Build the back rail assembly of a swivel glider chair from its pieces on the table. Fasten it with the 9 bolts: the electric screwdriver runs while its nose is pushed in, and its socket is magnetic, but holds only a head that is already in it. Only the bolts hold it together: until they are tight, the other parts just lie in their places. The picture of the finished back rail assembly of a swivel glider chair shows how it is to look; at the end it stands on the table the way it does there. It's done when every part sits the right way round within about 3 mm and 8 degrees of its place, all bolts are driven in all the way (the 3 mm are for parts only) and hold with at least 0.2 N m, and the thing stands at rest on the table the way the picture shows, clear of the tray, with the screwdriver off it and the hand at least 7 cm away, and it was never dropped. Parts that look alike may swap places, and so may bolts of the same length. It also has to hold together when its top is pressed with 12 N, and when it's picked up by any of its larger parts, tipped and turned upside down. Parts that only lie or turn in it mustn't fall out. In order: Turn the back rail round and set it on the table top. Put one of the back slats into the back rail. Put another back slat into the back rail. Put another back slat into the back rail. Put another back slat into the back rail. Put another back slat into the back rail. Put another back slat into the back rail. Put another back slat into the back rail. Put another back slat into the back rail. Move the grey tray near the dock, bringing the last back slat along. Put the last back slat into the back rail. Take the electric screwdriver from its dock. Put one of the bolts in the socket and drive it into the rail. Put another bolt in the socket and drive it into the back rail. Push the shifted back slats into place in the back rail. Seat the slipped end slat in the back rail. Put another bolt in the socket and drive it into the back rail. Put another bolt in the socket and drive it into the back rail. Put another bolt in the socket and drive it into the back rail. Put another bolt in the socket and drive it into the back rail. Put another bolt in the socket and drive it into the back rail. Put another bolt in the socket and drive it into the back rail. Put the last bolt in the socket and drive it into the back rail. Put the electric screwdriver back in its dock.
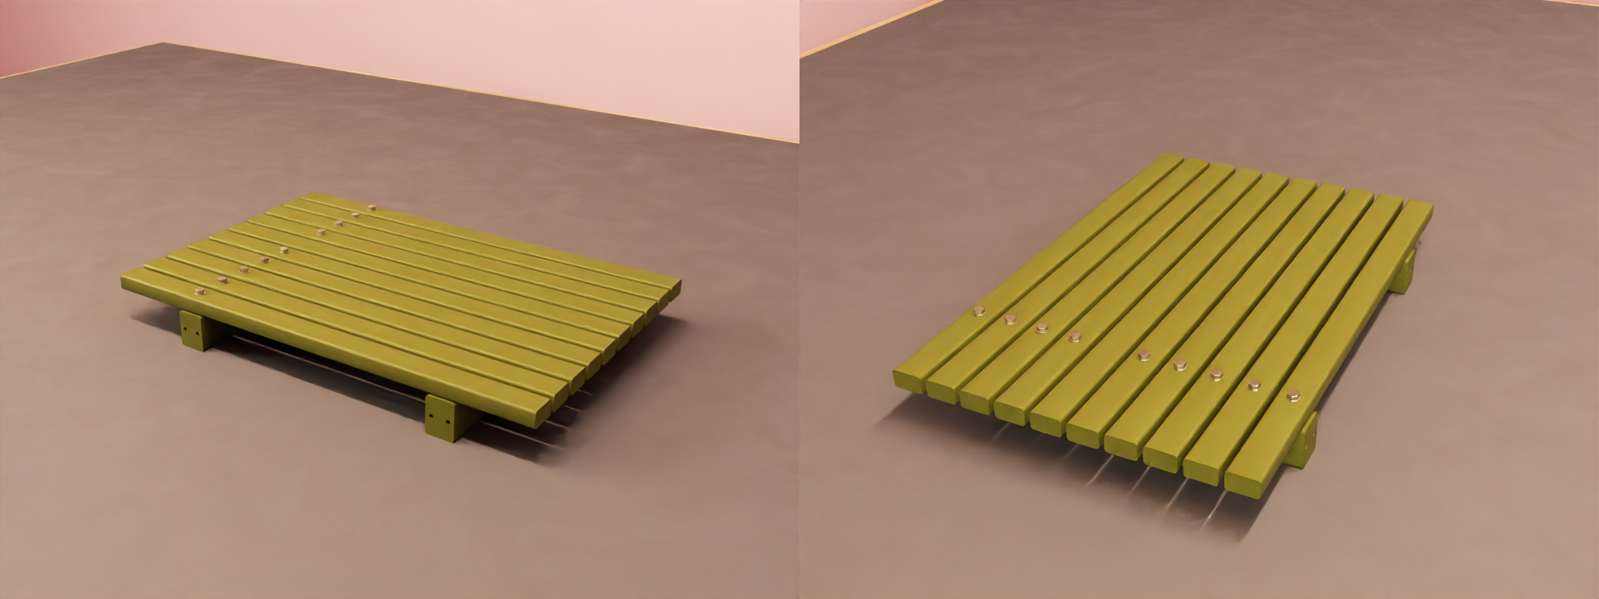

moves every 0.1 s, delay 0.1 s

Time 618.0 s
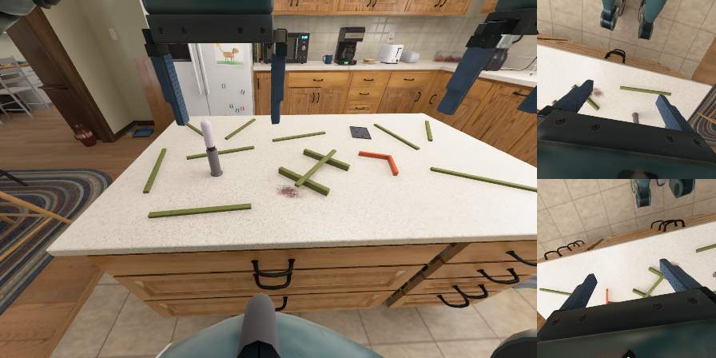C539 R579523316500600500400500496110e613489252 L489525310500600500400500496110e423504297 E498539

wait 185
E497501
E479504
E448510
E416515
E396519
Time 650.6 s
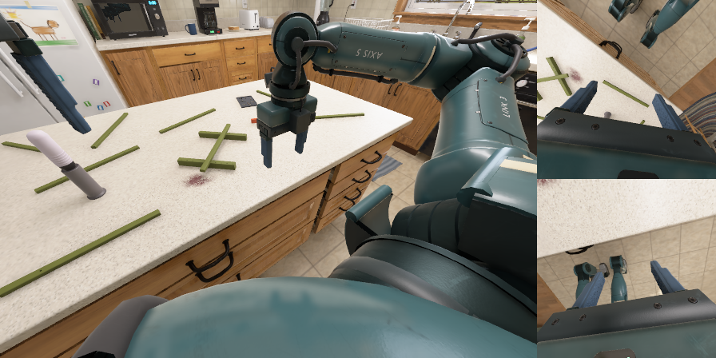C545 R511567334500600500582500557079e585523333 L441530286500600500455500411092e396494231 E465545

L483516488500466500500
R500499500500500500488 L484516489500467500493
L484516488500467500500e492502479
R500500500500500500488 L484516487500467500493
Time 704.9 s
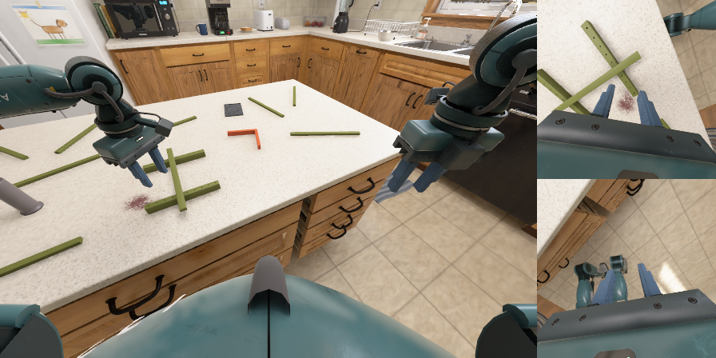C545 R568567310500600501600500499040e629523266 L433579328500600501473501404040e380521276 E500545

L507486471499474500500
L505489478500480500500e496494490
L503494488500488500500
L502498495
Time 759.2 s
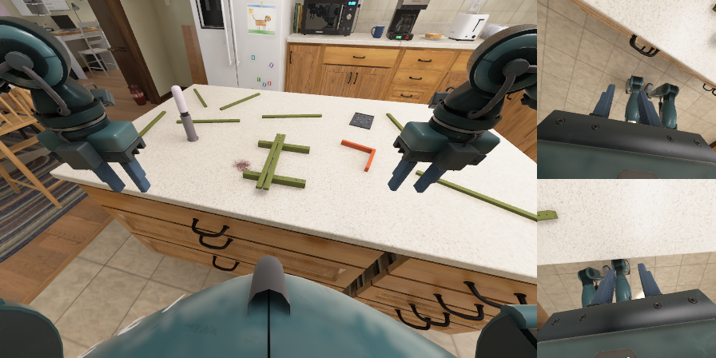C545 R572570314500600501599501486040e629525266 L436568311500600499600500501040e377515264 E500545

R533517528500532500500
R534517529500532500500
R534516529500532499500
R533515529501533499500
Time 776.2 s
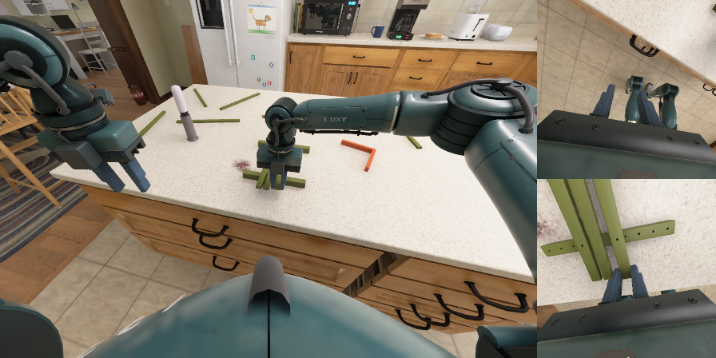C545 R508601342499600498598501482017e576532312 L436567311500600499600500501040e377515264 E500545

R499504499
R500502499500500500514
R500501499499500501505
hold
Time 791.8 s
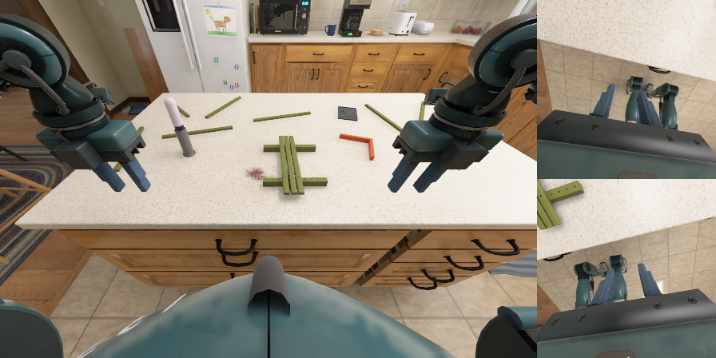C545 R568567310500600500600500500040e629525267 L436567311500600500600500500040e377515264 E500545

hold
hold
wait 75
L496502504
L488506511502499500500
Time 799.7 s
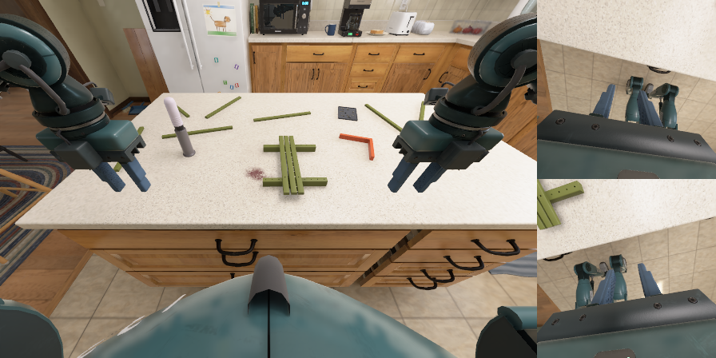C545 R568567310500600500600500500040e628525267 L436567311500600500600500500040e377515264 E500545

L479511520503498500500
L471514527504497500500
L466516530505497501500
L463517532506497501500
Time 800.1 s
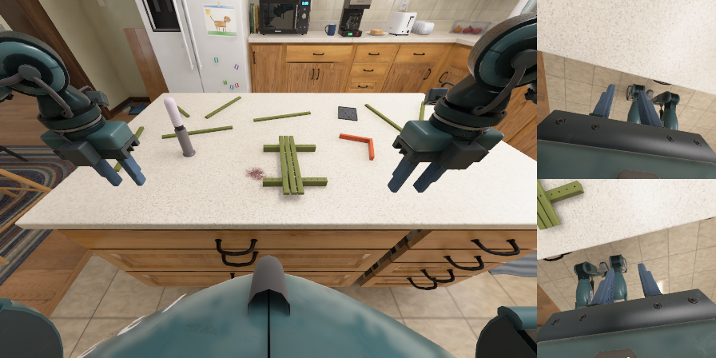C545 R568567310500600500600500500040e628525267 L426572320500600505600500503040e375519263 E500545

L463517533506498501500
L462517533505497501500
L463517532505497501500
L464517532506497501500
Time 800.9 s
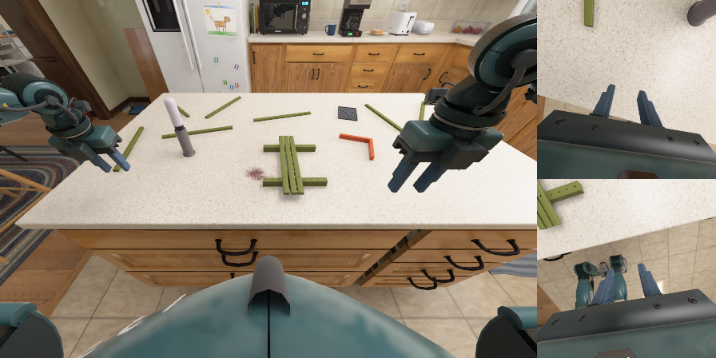C545 R568567310500600500600500500040e628525267 L394587348497598520599501512040e373527265 E500545

L465516532506497501500
L465516532506497500500
L464516532506497500500
L465515531506498501500
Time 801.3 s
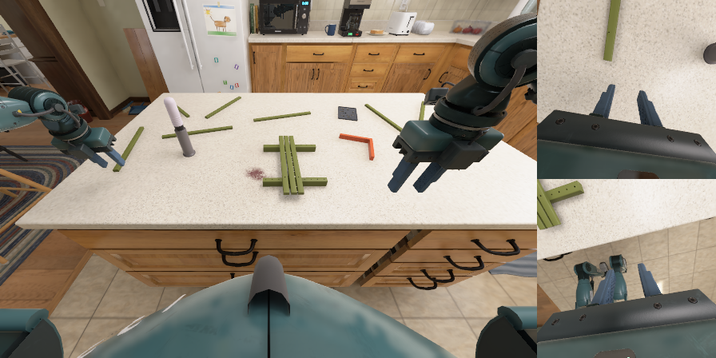C545 R568567310500600500600500500040e628525267 L379594361496596527599500516040e376529271 E500545

L469513527506498501500
L476510522505498501500
L484506515
L493502508502499500500
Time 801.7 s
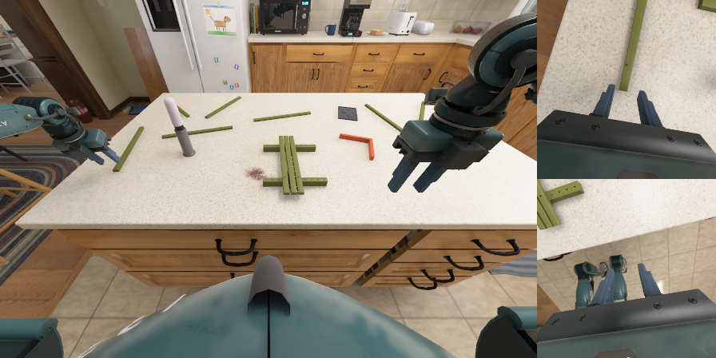C545 R568567310500600500600500500040e629525267 L367599371493594533598500519040e380533279 E500545

hold
hold
hold
hold
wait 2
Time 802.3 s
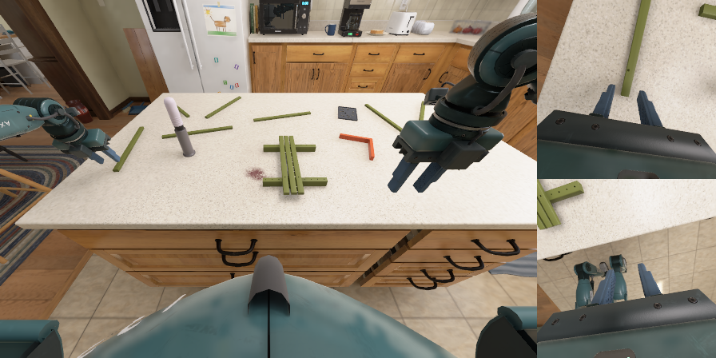C545 R568567310500600500600500500040e629525267 L366600372493594534598500520040e381534281 E500545

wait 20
L500502500500500500503
L501509500
L501515500500501500492
L501518500
L500517500500500500493
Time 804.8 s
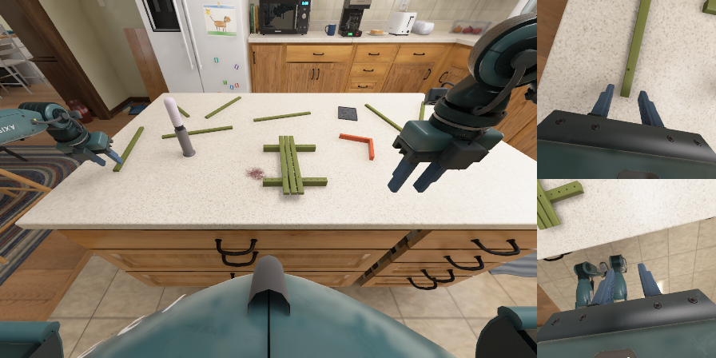C545 R568567310500600500600500500040e629525267 L366604372494594534598500519035e381536281 E500545

L501514500
L501510501
hold
hold
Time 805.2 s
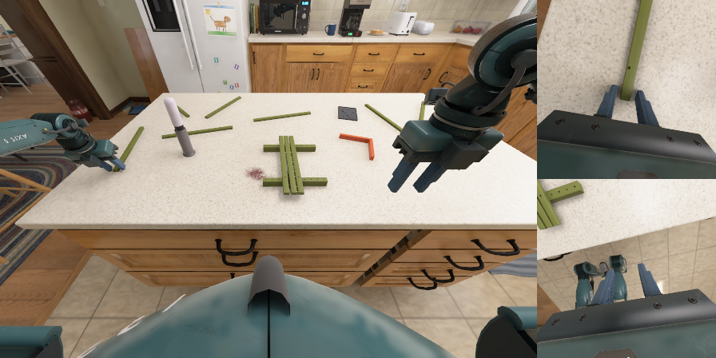C545 R568567310500600500600500500040e629525267 L366609372494594534598500519033e382538282 E500545

L500502500500500500468
hold
hold
hold
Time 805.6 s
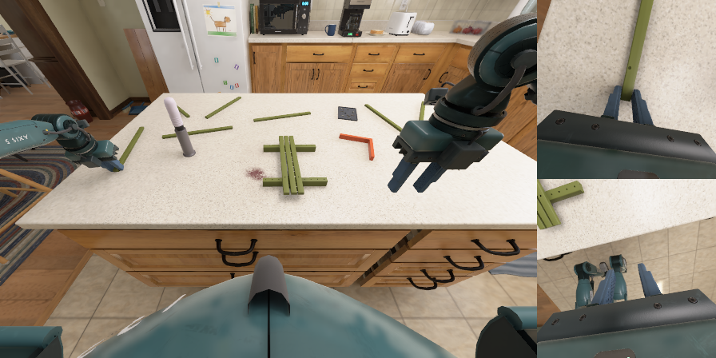C545 R568567310500600500600500500040e628525267 L366609373493594534598500519018e382538282 E500545

hold
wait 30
R495501501500498502500 L500495500
R487502503501495506500 L500485500
R478503505501491510500 L502472500499500499500e499486497
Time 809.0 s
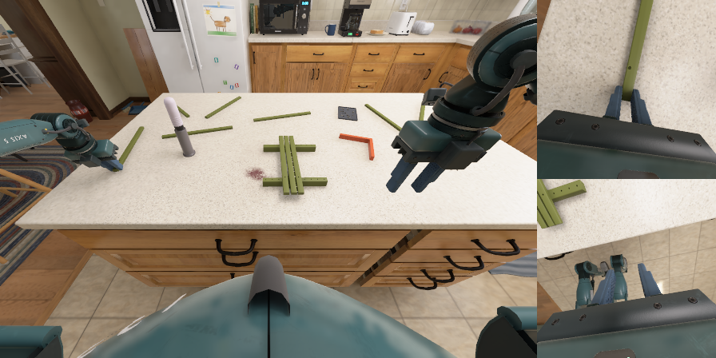C545 R566567311496600500600504503040e628525268 L366607372494594534598500519017e381537281 E500545

R470503506501487514500 L505463499499498496500
R465503507502485516500 L511457499499494492500
R462504508502485518500 L518455498497491487500
R462503508502484518500 L523452499496489484500
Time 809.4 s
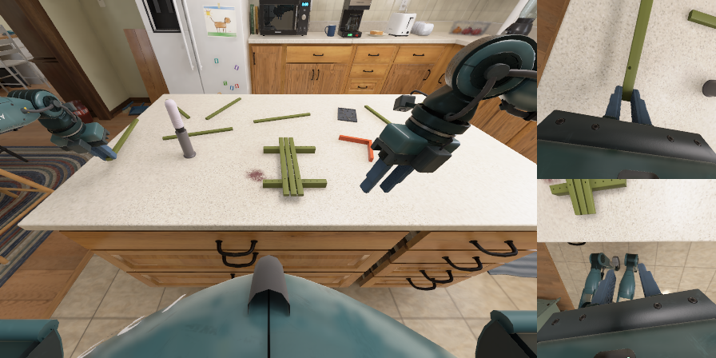C545 R553570313478597500595522521040e627527270 L370594372500595531596492525017e381533281 E500545

R461503508502484518500 L524452499496488483500
R462503508502484518500 L525453499496488482500
R463504508501484519500 L526452499496488482500
R463504507501484519500 L529453499494488481500e514484510
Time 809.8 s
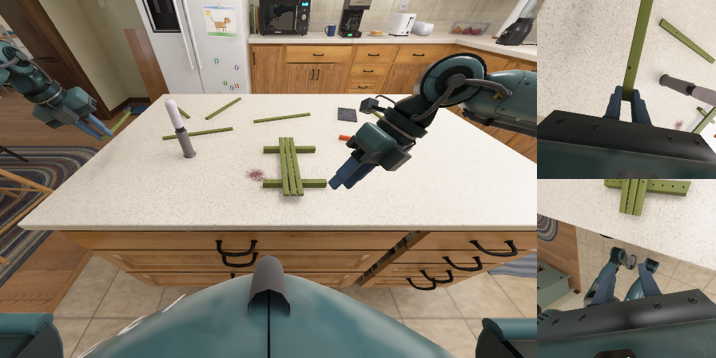C545 R535572317451587492576547545040e624532279 L382570371522594527583468545017e384526283 E500545

R463503506502484518500e488514518 L531455499492487480500
R464502505502485518500 L533456499490486478500
R466501505502486517500 L534458499488485477500
R472503504502488514500 L535461500486486476500
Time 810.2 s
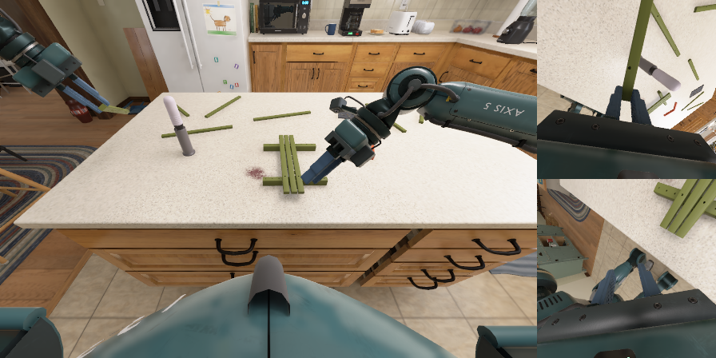C545 R519570319433572480549562561040e618536287 L395549370546586520558453566017e392518290 E500545

R478502504501490511500 L535465500485486476500
R487501503500494507500 L535470499484487477500e520498516
R494500501 L535473499483488477500
R499500500501500501500 L535477499482489477500
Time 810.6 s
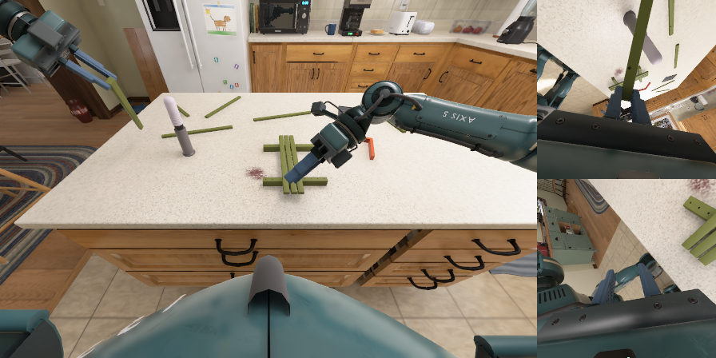C545 R513571320428564474535566566040e614540291 L411536370571569513527457586017e402518298 E500545

L534481499480491477500
L533483499479492477500
L533487500479493478500
L531491498478494478500
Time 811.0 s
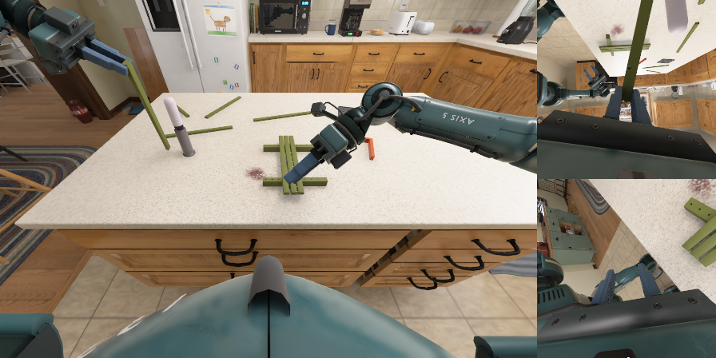C545 R513572320428564475535566566040e614540291 L425529370589545505504481598017e402522299 E500545

L531495498478495478500
L532500498477496479500
L532504498476498479500
L531508498476499478500
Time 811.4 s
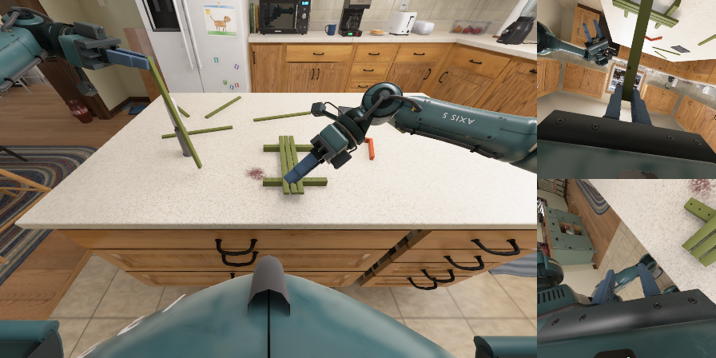C545 R513571320428564475535566566040e614540291 L439528369599515499499515599017e395531296 E500545

L530514499477500479500
L530520500477502479500e497527499
L531526501476504479500
L531532500476505479500
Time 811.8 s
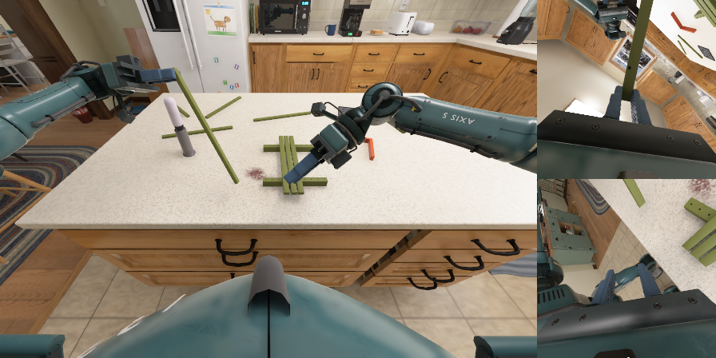C545 R513572320428564475535566566040e614540291 L453536369598482497511547587017e394543295 E500545

L530535500477505480500
L525531499481505482500
L520525499485504486500
L512516500490502491500
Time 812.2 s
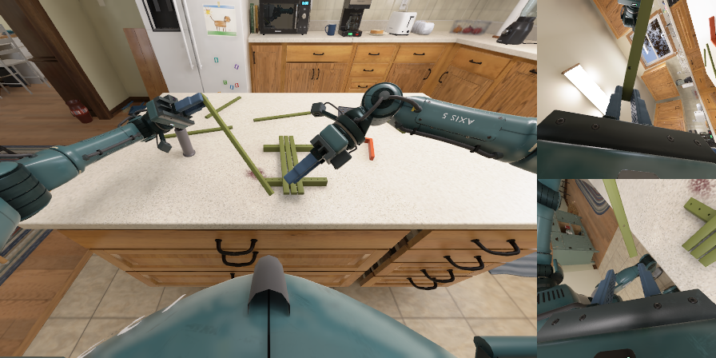C545 R513572320428564475535566566040e614540291 L463549368590456499532565569017e398557297 E500545

L505507500495501496500
hold
hold
hold
hold
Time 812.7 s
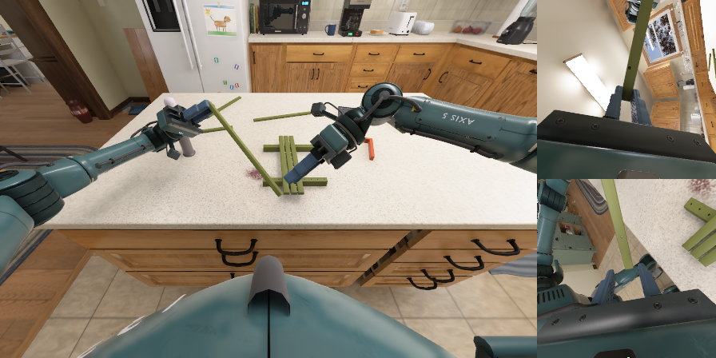C545 R513572320428564475535566566040e614540291 L465550368588453501535566566017e399559297 E500545

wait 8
R500500500500500500503
R496505498
R491511496500500500493
R489514495
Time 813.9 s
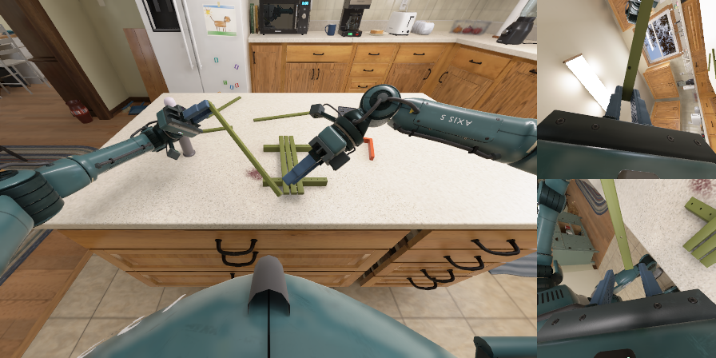C545 R511574319428564475535566566038e613541292 L465550368588453501535566566017e399559297 E500545

R489513495500499501494
R490511496
R490509497500500500500
R494505498
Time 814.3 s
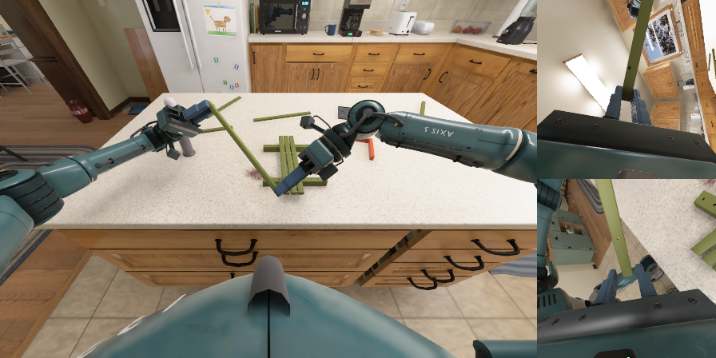C545 R507578318427564474534566567032e612543293 L465550368588453501535566566017e399559297 E500545

R498502499
hold
R500500500500500500468
hold
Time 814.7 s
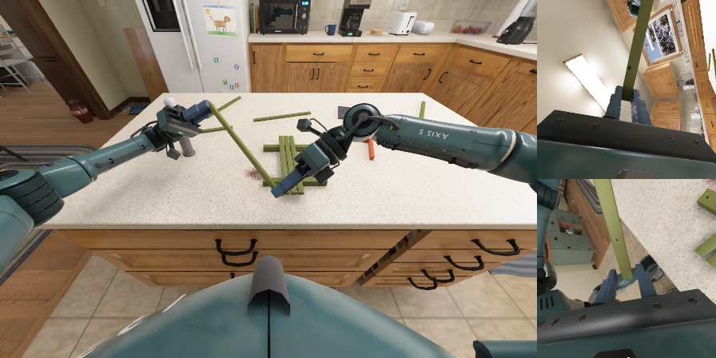C545 R506579317428564474535566566026e611543294 L465550368588453501535566566017e399559297 E500545

hold
hold
hold
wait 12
L500500500500500500517
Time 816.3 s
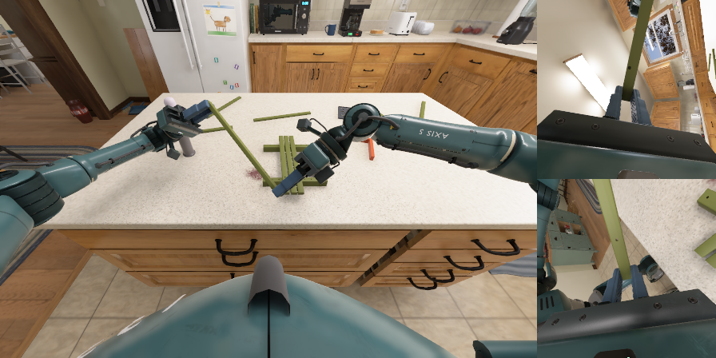C545 R506579317428564474535566566017e611543294 L465550368588453501535566566017e399559297 E500545

hold
hold
hold
L500500500500500500504
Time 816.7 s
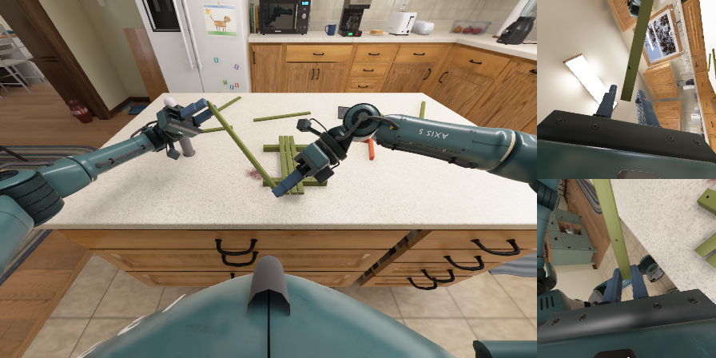C545 R506579317428564474535566566017e611543294 L465550368588453501535566566034e399559297 E500545

L493503500
L482509500
R505502505499504495500 L475514495505502503500
R513505512498511487500 L476515485513506508500
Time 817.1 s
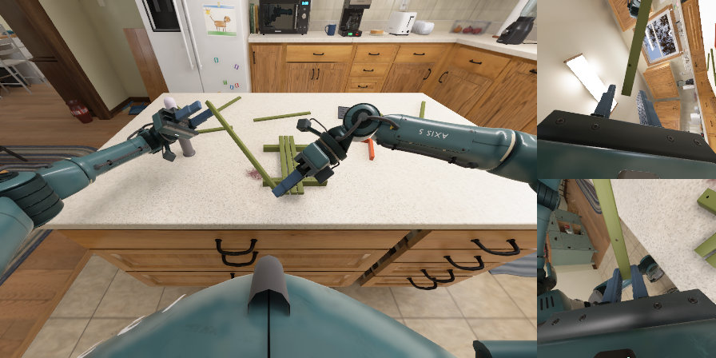C545 R507580318429566475538566565017e611542294 L458554367589455498534565568038e399560296 E500545

R520507518498517481500 L482511477520509513500
R523509521498520477500 L490507473524511515505
R525510522497521475500 L494505472527512516500
R526510522497521474500 L496506472527513516497
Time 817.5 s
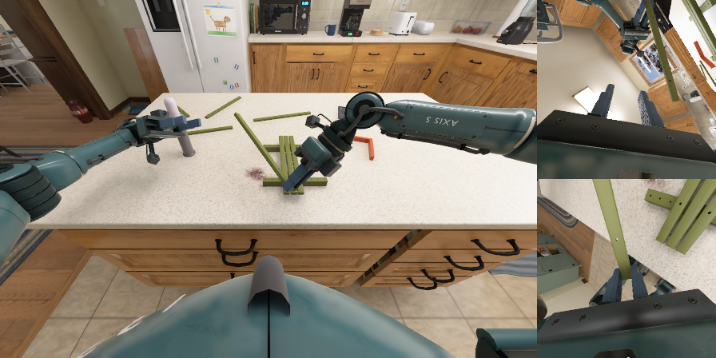C545 R515583326445583488569553550017e611535294 L453557358594475477533550580043e399557298 E500545

R526509522497521474500 L495506472527513515500
R526508522497521474500e478474510 L494505472527513514500e490476495
R526509520497521475500 L492505473526514513500
R527511519497521475500 L493506474526514513500
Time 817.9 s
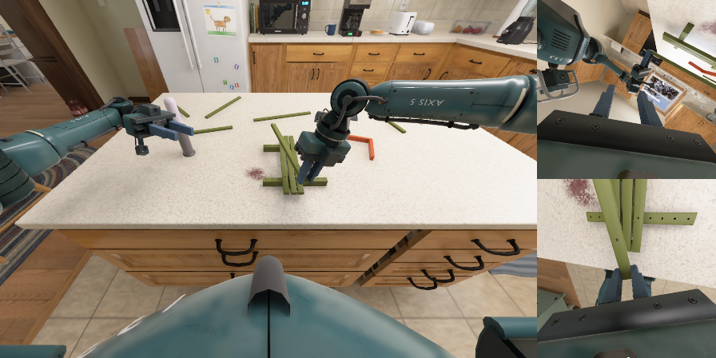C545 R528587336482598495597519517017e601522299 L450560345588513454543521588040e395545296 E500545

R521516514498516481500 L493508475527515513500
R511520507499508489500 L492507476527516513500
R504517502500503496500 L492505477526516512500
L491504478525516512500
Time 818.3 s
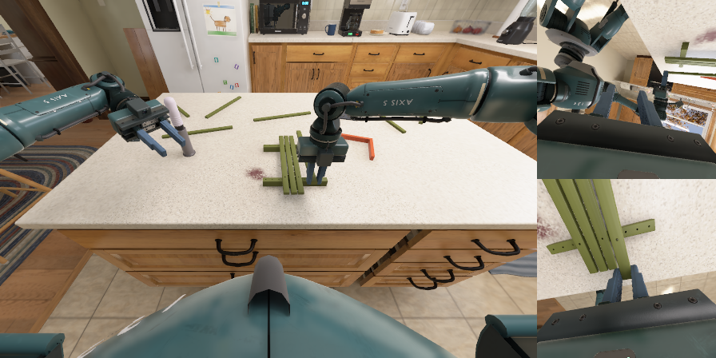C545 R534594340500600494600500501017e595521302 L448563336573544448559499581040e390540292 E500545

L490504478525517512500
L490504478525518512500
R500500500 L491505479524518512500
L491504480523519512500
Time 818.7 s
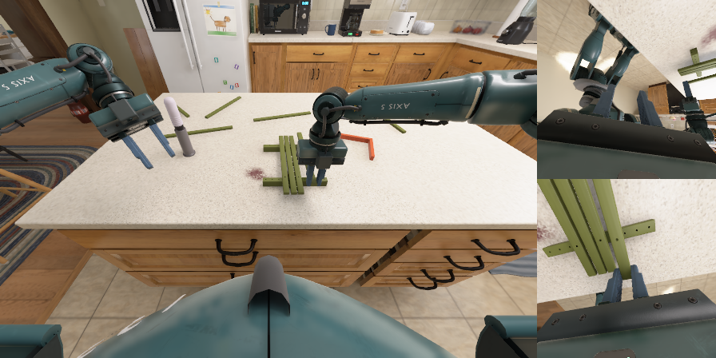C545 R534595340499600494600501501017e595522303 L443565325546577456581484557040e383533283 E500545

L491503480523519512500
L491502481523519513500
L490502481522520513500e490491482
L490502481521520513500
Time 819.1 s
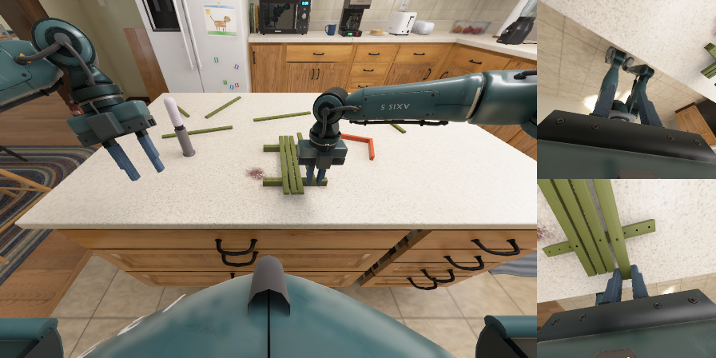C545 R534595340499600494600501501017e595522303 L439567317520595477596487525040e378530276 E500545

L491502482520518513500
L492501484518516512500
L495500489512511508500
hold
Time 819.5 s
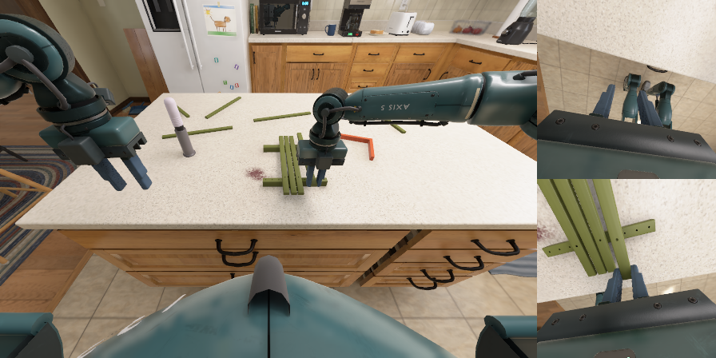C545 R534596340499600494600501501017e595522303 L436567311501600498600499502040e375529270 E500545

hold
hold
hold
hold
hold
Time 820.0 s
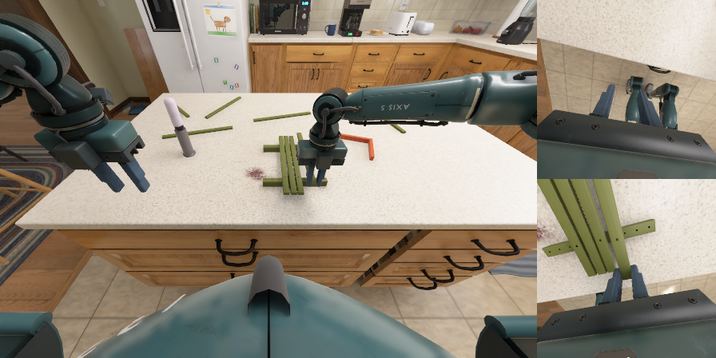C545 R534595340499600494600501501017e595522303 L436567310500600500600500500040e375529269 E500545

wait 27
R499500500
R496502500
R493504500
R493505500
R495505500
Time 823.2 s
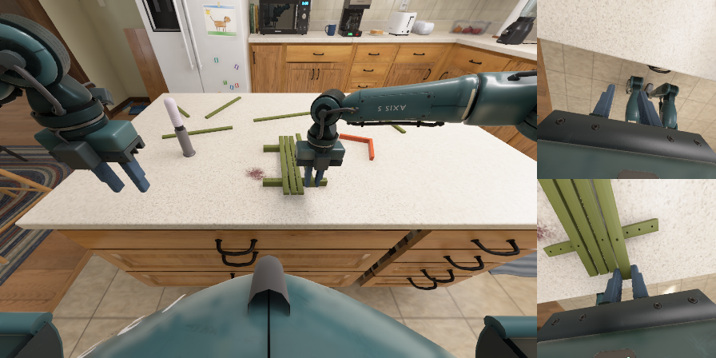C545 R532597340499600494600501501017e593523304 L436567310500600500600500500040e375529269 E500545

R497506499
R499506500
R500506500
R500505500
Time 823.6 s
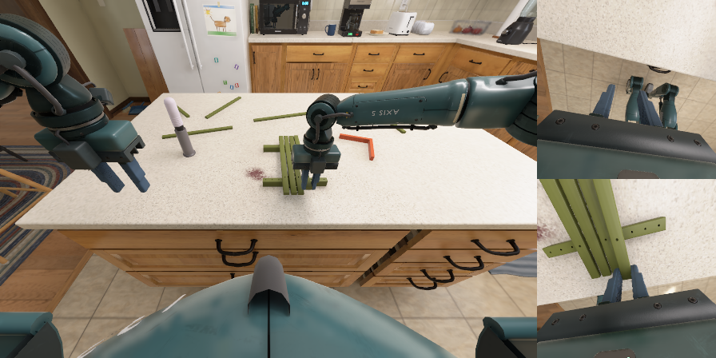C545 R531599340499600494600501501017e592524304 L436567310500600500600500500040e375529269 E500545

R500504500
R500503500500499499500
hold
hold
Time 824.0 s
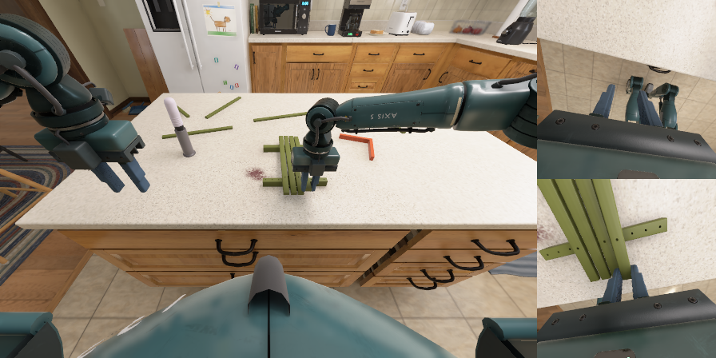C545 R531601340500600495600500501017e592524305 L436567310500600500600500500040e375529269 E500545

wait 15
R501501500
R503501500499498501500
R506500500498496501500
R507500500498496501500
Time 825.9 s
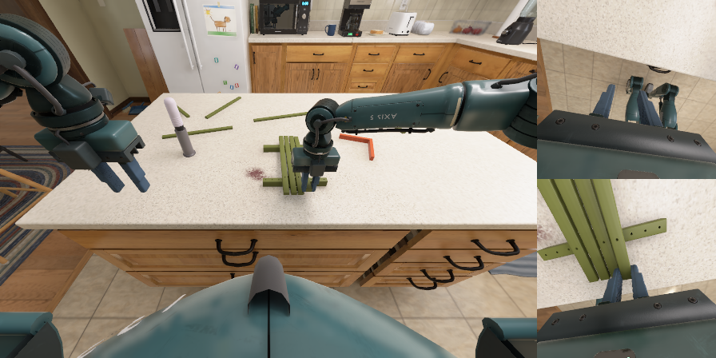C545 R531601340500600495600500502017e593524305 L436567310500600500600500500040e375529269 E500545

R507502500499496500500
R505505500501497500500
R501508500502499500500
R499508499502500500500
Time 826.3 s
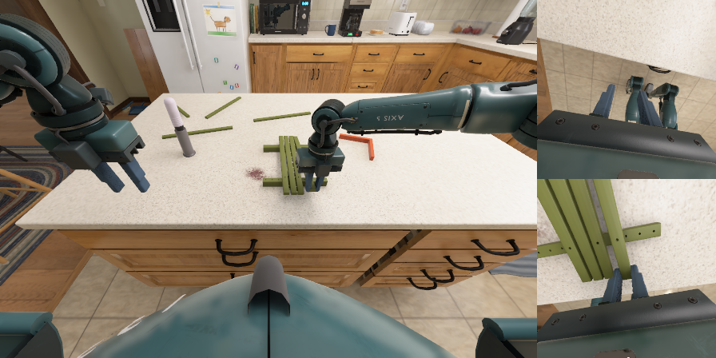C545 R534601340500600496600501506017e595525303 L436567310500600500600500500040e375529269 E500545

R499506499501499500500
R500503500500499500500
R500501500499499500515
R500501500499499500505
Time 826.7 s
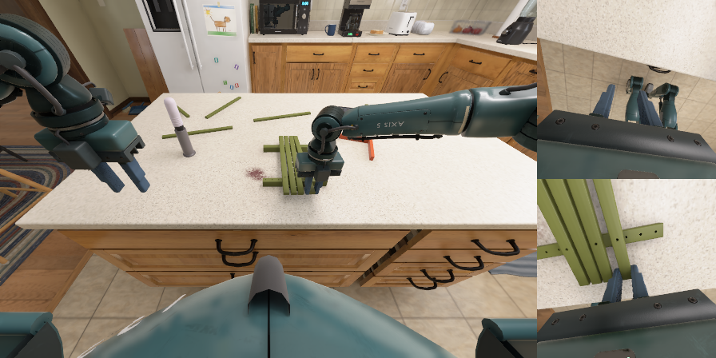C545 R534604340500600500600500506017e595526303 L436567310500600500600500500040e375529269 E500545

hold
hold
R500497500
R500489500
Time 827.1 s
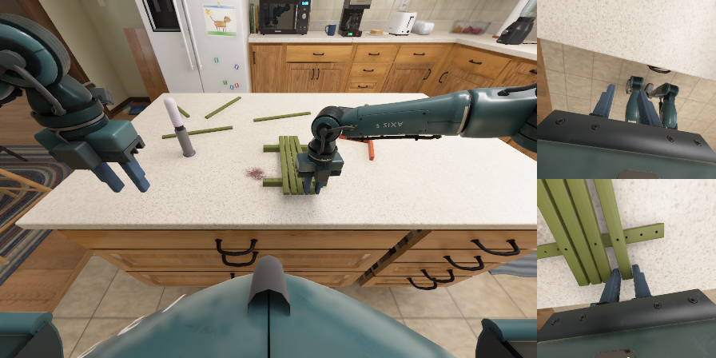C545 R534604340500600499600501507022e595526303 L436567310500600500600500500040e375529269 E500545

R503484499500501500500
R510488499501504500500
R518496499501505500500
R521501500
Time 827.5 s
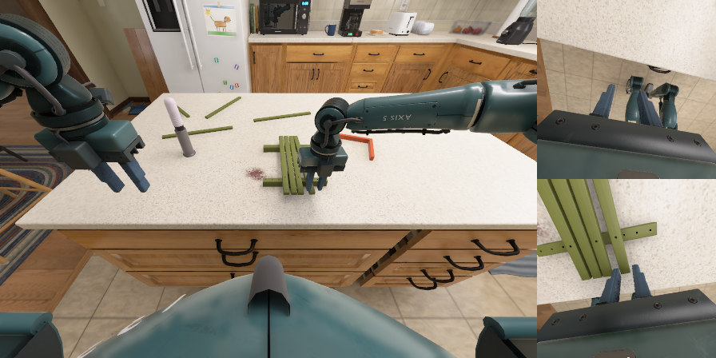C545 R537599340499600500600501503022e599524301 L436567310500600500600500500040e375529269 E500545

R519504501
R510509500e505501497
R501512499
R494508500
